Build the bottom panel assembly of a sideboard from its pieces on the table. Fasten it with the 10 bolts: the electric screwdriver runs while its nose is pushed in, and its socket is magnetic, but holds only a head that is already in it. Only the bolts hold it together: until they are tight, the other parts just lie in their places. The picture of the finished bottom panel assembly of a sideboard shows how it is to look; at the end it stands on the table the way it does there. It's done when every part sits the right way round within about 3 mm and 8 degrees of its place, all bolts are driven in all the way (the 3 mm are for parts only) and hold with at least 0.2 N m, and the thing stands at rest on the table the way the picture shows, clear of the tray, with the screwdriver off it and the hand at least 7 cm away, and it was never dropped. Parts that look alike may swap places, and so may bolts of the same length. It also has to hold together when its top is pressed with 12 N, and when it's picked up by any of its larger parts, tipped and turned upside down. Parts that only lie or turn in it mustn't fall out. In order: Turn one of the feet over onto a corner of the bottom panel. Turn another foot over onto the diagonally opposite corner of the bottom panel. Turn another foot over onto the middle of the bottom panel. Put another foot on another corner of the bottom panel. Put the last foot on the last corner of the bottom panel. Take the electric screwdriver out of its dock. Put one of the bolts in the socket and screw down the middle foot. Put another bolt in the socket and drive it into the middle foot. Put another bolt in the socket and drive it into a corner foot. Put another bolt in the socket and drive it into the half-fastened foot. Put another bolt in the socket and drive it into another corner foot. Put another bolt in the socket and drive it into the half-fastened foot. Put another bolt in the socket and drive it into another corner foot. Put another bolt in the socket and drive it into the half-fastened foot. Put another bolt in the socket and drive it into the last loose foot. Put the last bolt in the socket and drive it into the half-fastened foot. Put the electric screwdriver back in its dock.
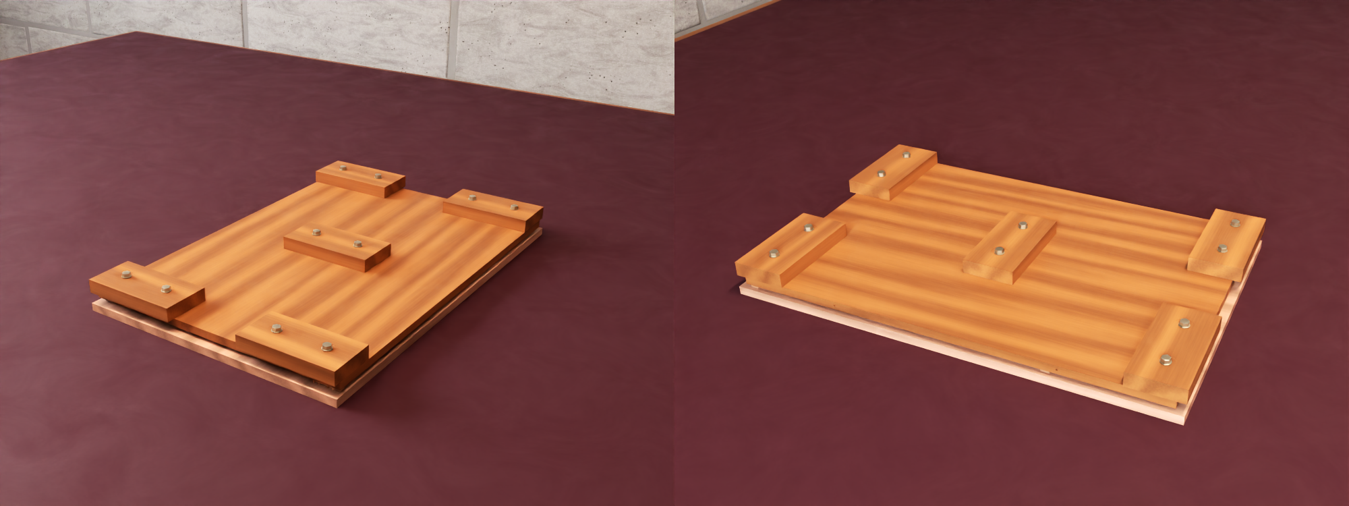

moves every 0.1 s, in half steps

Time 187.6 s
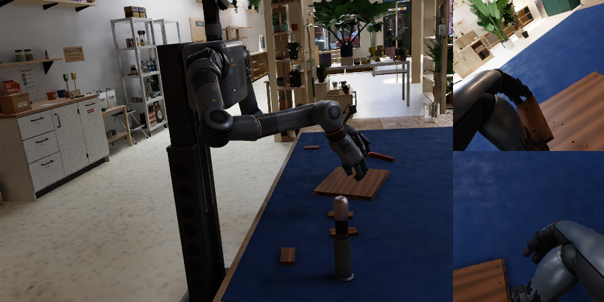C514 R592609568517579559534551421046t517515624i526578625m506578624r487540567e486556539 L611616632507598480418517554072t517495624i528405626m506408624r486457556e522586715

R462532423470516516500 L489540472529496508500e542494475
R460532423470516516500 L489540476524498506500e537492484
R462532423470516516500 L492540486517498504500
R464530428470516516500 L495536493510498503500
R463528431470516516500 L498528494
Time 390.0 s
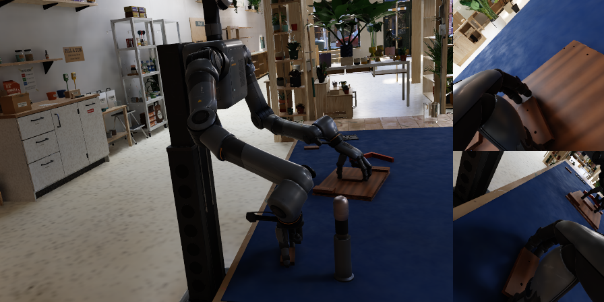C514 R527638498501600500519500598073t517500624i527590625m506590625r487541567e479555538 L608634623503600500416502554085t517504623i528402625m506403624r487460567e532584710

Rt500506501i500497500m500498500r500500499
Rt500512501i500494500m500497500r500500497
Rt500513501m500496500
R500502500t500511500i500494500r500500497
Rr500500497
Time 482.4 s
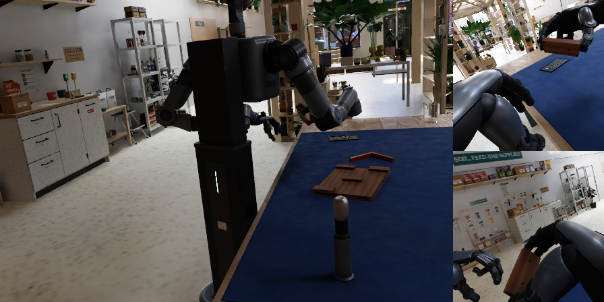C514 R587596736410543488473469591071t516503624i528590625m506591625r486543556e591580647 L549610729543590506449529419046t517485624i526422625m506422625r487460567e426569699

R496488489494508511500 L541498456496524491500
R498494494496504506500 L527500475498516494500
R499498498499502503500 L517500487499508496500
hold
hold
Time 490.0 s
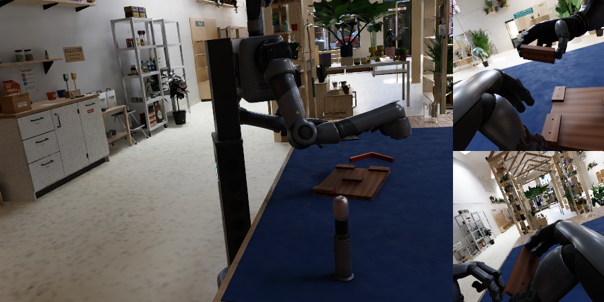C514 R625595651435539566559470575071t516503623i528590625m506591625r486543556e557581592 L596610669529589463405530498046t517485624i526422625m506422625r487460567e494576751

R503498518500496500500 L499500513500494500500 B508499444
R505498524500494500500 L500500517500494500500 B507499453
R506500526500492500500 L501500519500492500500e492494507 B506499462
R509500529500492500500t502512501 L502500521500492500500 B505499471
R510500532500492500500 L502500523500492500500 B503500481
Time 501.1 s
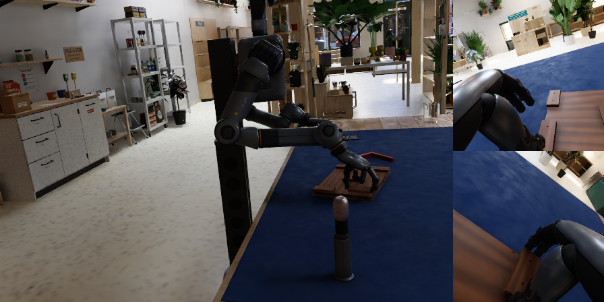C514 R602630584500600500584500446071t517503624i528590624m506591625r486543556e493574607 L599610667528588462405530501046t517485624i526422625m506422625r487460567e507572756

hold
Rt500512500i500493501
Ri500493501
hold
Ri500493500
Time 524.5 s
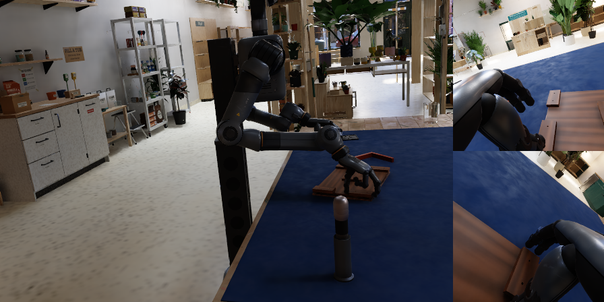C514 R603635586500600497584499445085t516496623i528597624m506598625r487540567e494575606 L599610667528588462405530501046t517485624i526422625m506422625r487460567e507572756

R500496500
R500490500
R499480498499500503500
R496466491
R492458479495502504500t500496500i500504500m500504499
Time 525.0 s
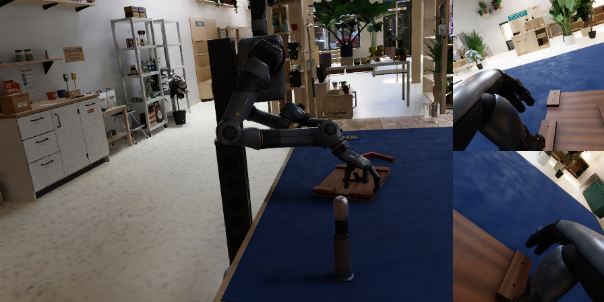C514 R603629584498600496584499445085t516496623i528597624m506598625r487540567e494575606 L599610667528588462405530501046t517485624i526422625m506422625r487460567e507572756

R486458465491504510500t501491499i501508500m500510500
R484466446484506515500m500509500
R482476430480506520500i500505499
R477484419477508524500
R475488411475510524500t500499500e521502460
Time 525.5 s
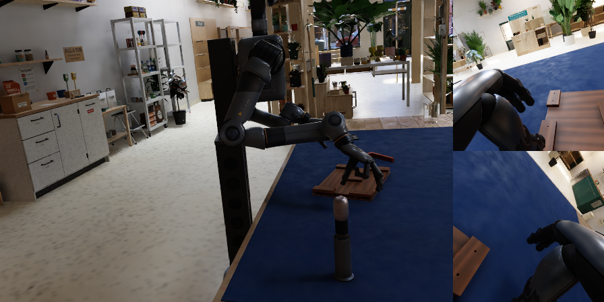C514 R597622566482596480580503440096t517487622i529607623m506607625r487540566e497575600 L599610667528588462405530501046t517485624i526422625m506422625r487460567e507572756

R472486406473510525500
R473486401471508526500
R472486399471508526500
R472488399473510525500
R473488401473510525500e523492455
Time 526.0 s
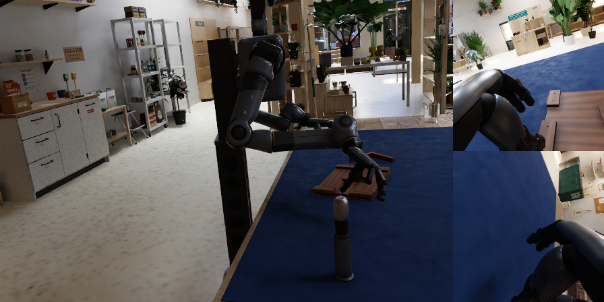C514 R589618539458582460573504432096t517487622i529607623m506607625r487540566e502575589 L599610667528588462405530501046t517485624i526422625m506422625r487460567e507572756

R476486402473510525500
R474486403473510525500
R471488402473508525500
R471490402473508525500
R472490404473508525500e527484458
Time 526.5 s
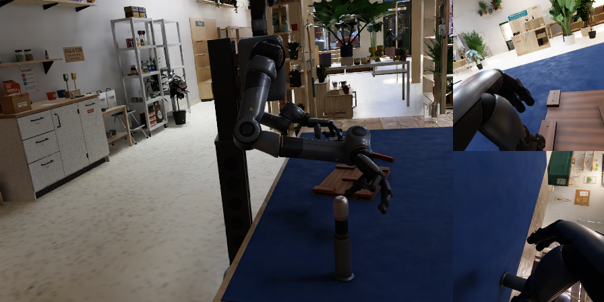C514 R581614512437557447566503425096t517487622i529607623m506607625r487540566e509572578 L599610667528588462405530501046t517485624i526422625m506422625r487460567e507572756

R472490406473508525500
R472494404473508525500
R474494405473508525500
R478494414476508522500
R481496432482506515500
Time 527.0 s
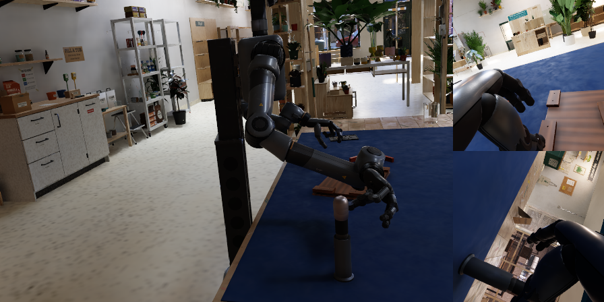C514 R574611487423529443559498419096t517487622i529607623m506607625r487540566e519569569 L599610667528588462405530501046t517485624i526422625m506422625r487460567e507572756

R487496456487502511500
R493498475494500507500
hold
R497500499500500500500
hold
hold
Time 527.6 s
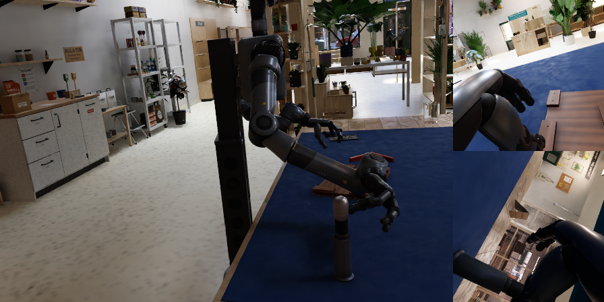C514 R573610482421523443558497419096t517487622i529607623m506607625r487540566e522568567 L599610667528588462405530501046t517485624i526422625m506422625r487460567e507572756

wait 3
Rt506504502i500498501
Rt532523502i499490500m500495498r500501504
Rt555555490i498479493m500487494r500506516
Rt551581470i498475484m500482489r499521531
Rt519586456i499487482m500485489r498532532
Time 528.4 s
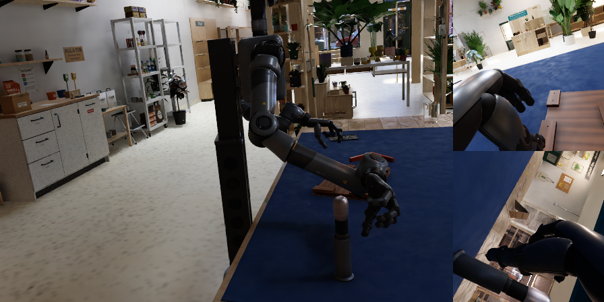C514 R573610482421523443558497419019t579550606i527581613m506591616r486551590e522568567 L599610667528588462405530501046t517485624i526422625m506422625r487460567e507572756

Rr498528520
Ri500502495m500496496r499517508
Ri500501498r499511503
Rt496504498
Rt498502499
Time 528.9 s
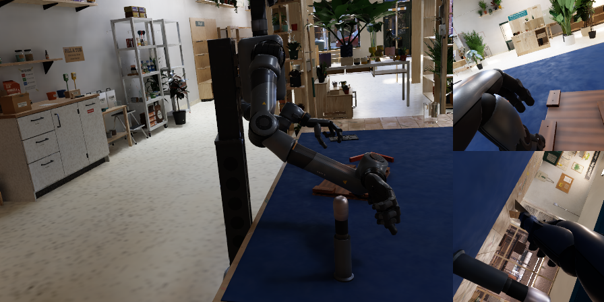C514 R573610482421523443558497419000t568594579i527581605m506585611r484578605e522568567 L599610667528588462405530501046t517485624i526422625m506422625r487460567e507572756

hold
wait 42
R497500497
R491500493
R480502486
R469502480
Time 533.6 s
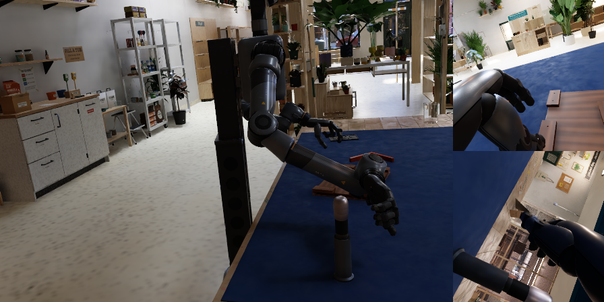C514 R571610481421523443558497419000t567595579i527581605m506584611r484579605e521567566 L599610667528588462405530501046t517485624i526422625m506422625r487460567e507572756

R457502471
R449502468e473480491
R446500465
R445500468
R451498472
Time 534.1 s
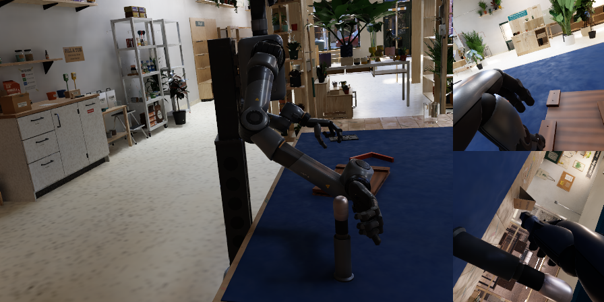C514 R558611472421523443558498419000t567595579i527581605m506584611r484579605e514563565 L599610667528588462405530501046t517485624i526422625m506422625r487460567e507571756

R457498476
R464500484
R469500492
R480498497
R487498501
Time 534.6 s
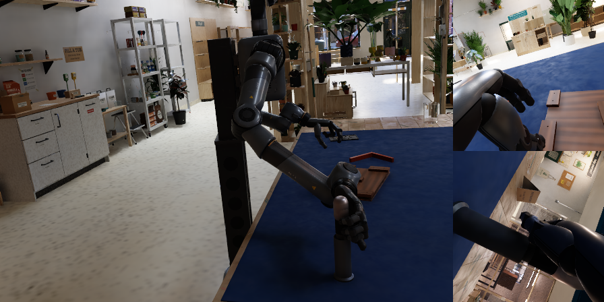C514 R549611468421523443558497419000t567595579i527581605m506584611r484579605e509560565 L599610667528588462405530501046t517485624i526422625m506422625r487460567e507571756

hold
hold
R500500500
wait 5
R498500501
R496500500
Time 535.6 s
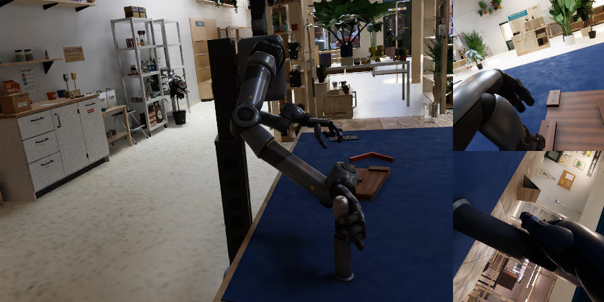C514 R548611468421523443558497419000t567595579i527581605m506584611r484579605e508560565 L599610667528588462405530501046t517485624i526422625m506422625r487460567e507571756

R495500498
R495498498
R493498498
R492500497
R492500497
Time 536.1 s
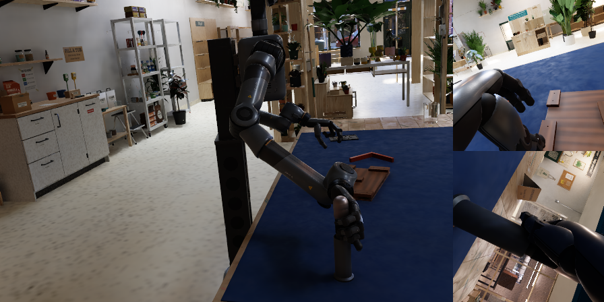C514 R546610467422524443559497419000t567595579i527581605m506584611r484579605e507560565 L599610667528588462405530501046t517485624i526422625m506422625r487460567e507571756

R493500498
R500500500
Rt500500501
hold
Rt499500501
Rt499500501
Rt500499500
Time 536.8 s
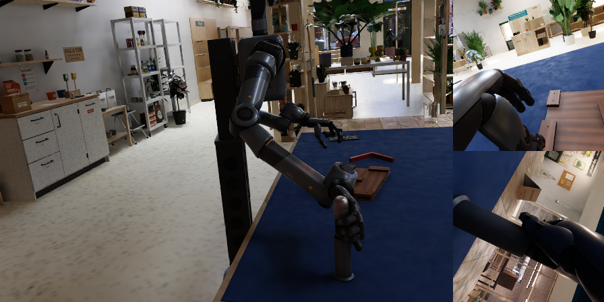C514 R547610467422524443559497419000t567595580i527581605m506584611r484579605e507560565 L599610667528588462405530501046t517485624i526422625m506422625r487460567e507571756

hold
Rt499500500
Ri500497499m500496499r500496499
Ri499487493m500486493r501486493
Rm500486492
Ri499488492m500487491r501488492
Ri500501501m500489490r501490490
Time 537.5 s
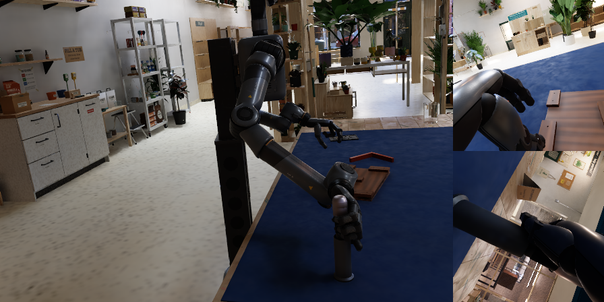C514 R547610467421524443558497419000t567595580i526570599m506570602r485565598e508560565 L599610667528588462405530501046t517485624i526422625m506422625r487460567e507571756

Rm500490490r501491490
Rm500491489r500492490
Ri500497498m500499499r500499499
R500500504m500498498r500498498
Ri500495497m500498497r500498497
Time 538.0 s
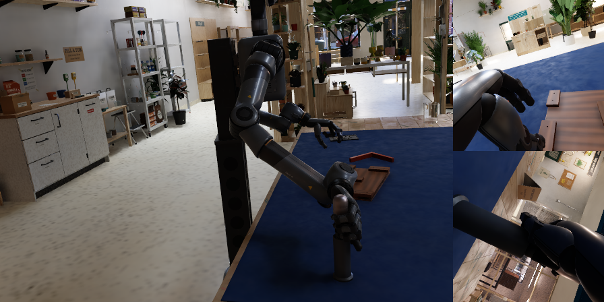C514 R546610467421525443558497419000t567595579i526570599m506562595r486558591e507560565 L599610667528588462405530501046t517485624i526422625m506422625r487460567e507571756

Ri500495496m500497496r500497497
Ri500494495m500496495r500497496
Ri500494495m500496495r500497496
Ri500494495r500497496
Rm500497495
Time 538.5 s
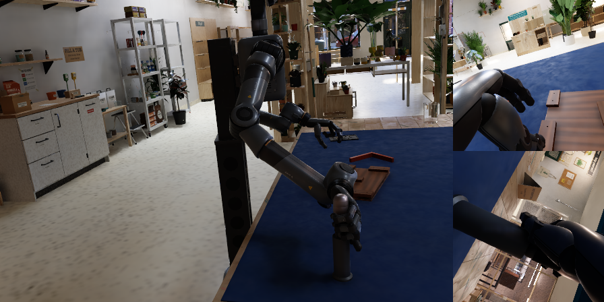C514 R546610467421524443558497418000t567595579i526565596m506558592r486554587e507560565 L599610667528588462405530501046t517485624i526422625m506422625r487460567e507571756

Rm500497495r500498497
Ri500496496r500498497
Ri500496496m500497496r500498497
Ri500496496m500497495r500498496
Ri500496496r500498496
